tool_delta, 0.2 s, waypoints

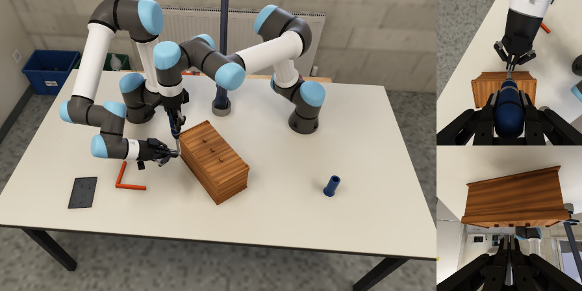R -172 985 748, 80 52 29, -34 1 94, 2. L -147 817 758, -2 100 -1, -55 0 84, 34. Camera 1197, 0 78 63, 100 0 0

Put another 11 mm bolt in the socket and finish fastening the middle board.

R500500500500500500499 L499501499500500497490
